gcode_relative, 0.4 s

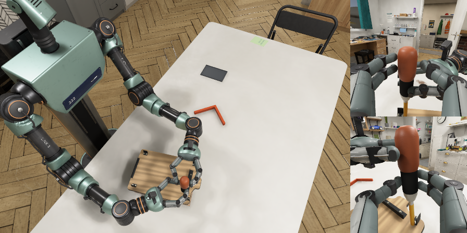R 684 -126 207, 60 80 -2, 80 -60 2, 22, tips 0 -18 144, 12 21 146, -12 21 146. L 685 -114 257, 33 -94 4, -94 -33 0, 39, tips 0 28 145, 12 -27 146, -12 -27 146. Base. Camera 832 -345 1088, -32 46 -83, 86 51 -5

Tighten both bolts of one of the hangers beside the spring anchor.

T1 G91 G1 X0.0 Y0.0 Z0.0 A0.0 B0.0 C0.0 S7.5
T2 G91 G1 X0.0 Y0.0 Z0.0 A0.0 B0.0 C0.0 S31.0
T2 M100 (thumb) 0.0 -5.6 0.0
T2 M100 (index) 0.0 -0.2 0.1
T2 M100 (middle) 0.0 -0.2 0.1
